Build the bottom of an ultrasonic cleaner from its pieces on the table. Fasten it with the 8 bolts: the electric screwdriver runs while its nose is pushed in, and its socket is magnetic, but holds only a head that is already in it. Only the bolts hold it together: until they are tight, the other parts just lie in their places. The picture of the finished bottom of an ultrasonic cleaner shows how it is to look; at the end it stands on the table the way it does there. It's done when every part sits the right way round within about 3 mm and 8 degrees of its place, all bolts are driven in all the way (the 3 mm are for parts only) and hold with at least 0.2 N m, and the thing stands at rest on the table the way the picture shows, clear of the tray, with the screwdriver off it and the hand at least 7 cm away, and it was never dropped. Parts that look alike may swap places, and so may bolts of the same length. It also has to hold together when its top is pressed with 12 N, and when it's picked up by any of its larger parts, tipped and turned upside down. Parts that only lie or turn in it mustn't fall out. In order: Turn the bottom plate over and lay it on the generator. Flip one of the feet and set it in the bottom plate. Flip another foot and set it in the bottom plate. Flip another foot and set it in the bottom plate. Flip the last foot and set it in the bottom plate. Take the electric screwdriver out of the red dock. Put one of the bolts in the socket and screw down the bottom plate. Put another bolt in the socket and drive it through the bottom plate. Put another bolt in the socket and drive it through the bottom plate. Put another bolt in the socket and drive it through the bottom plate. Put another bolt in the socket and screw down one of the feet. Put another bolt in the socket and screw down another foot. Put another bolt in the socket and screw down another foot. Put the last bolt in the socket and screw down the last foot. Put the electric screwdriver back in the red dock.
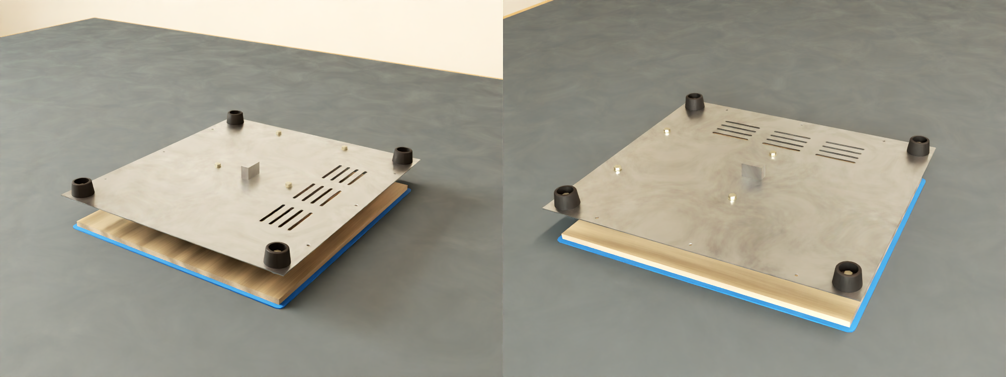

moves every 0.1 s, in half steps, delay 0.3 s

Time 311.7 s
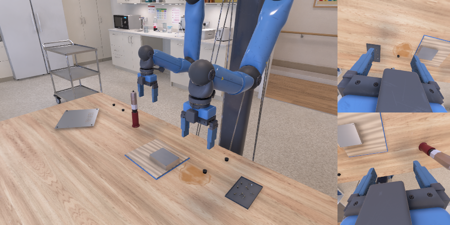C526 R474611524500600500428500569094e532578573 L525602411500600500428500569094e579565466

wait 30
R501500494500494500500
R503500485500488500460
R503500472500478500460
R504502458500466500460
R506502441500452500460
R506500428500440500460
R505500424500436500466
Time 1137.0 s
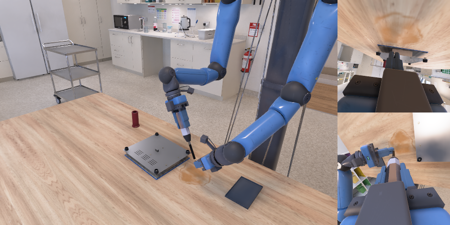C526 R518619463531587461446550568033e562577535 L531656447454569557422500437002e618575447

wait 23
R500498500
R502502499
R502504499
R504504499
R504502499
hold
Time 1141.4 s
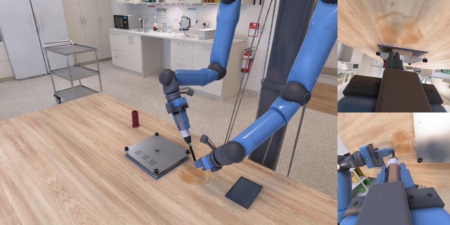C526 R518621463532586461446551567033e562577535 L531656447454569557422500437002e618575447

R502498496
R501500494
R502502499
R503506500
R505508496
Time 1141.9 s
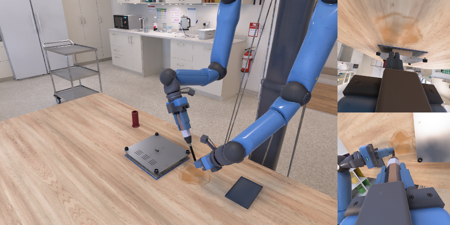C526 R518621463531587461446550568033e562577536 L531656447454569556422500437002e618575447

R506508492
R506504492
R505500493
R503498497
R501496502
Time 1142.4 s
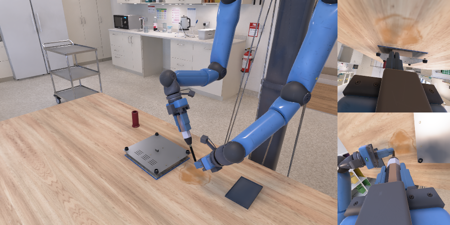C526 R519622462532587462446550568033e562577535 L531657447455569556422500437001e618575447

hold
hold
hold
hold
hold
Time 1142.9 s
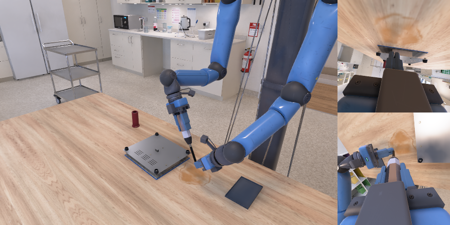C526 R519622462531587461446550568033e562577535 L531656447455569556422500437002e618575447

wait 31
L498498501503500500515
R502498499 L498498501503500500512
R502496499
R501496502 L500498503
R501496502
R500496500
R500494500
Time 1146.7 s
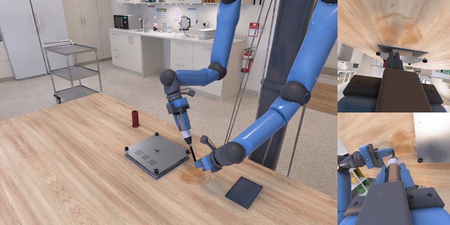C526 R519622462531587461446550568033e562577536 L531656447455568557422501437006e618575447

hold
R498494501
R497492503
R495488504
R497484505
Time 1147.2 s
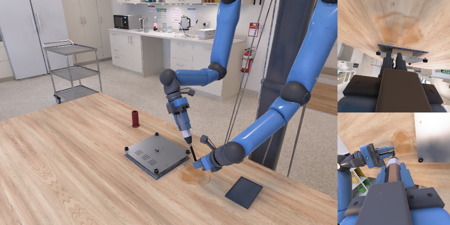C526 R519621462532586461446550567033e562577536 L531656447454568557422501437014e618575447

R495480507
R494478508
R490480510
R486488511501500502500
R479496509504500505500
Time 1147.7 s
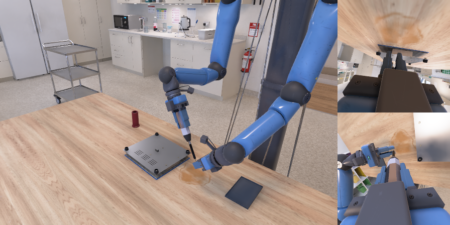C526 R517618464532586461446550567033e562577535 L531656447455568557422501437014e618575447

R459500510508500506500
R439500514511500507500
R418500520513500510500
R405498526516500513500
R401496524516500513500
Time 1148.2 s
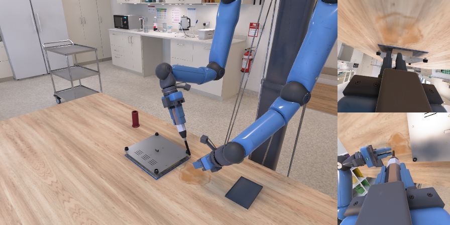C526 R510616467529589465444545570033e556576532 L531656447454568557422501437014e618575447

R401494521516500513500
R404496524515500516500
R403500527515500516500
R401502527517500514500
R398502527517500514500
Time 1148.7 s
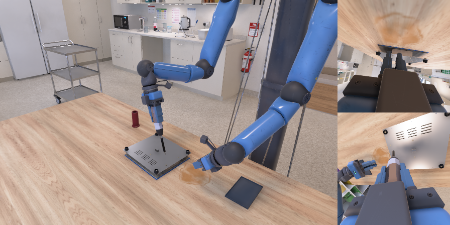C526 R486616472520595477440530574033e543572526 L531656447455568557422501437014e618575447

R402502526516502513500
R411500524513502513500
R431498520512500511500
R453498515509500508500
R475500510505500506500
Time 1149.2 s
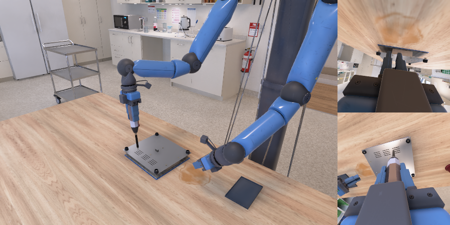C526 R456618480506600494438508578033e523560519 L531656447455568557422501437014e618575447

R490500503
R498500501
hold
hold
hold
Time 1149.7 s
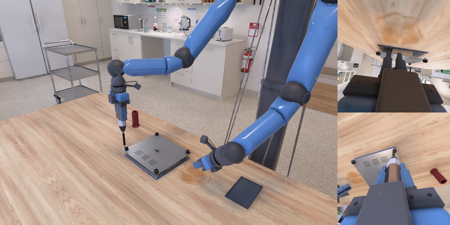C526 R447619483500600499438501578033e519556518 L531656447455568557422501437014e618575447

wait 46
R504496505
R509500511
R513504513
R509506508
R503506503
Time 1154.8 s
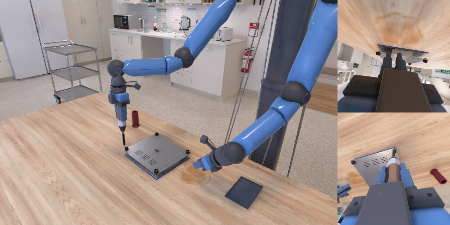C526 R447619483500600499438501578033e519557518 L531656447455568557422501437014e618575447

R503508500
R502506499
R500502500
hold
R500498503
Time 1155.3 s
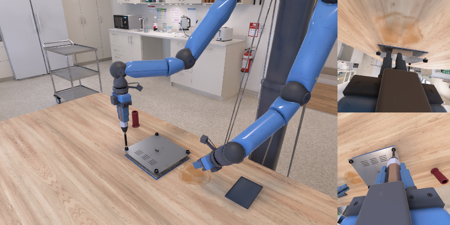C526 R449621485500600499438501578033e521558519 L531656447455568557422501437014e618575447

hold
hold
hold
hold
hold
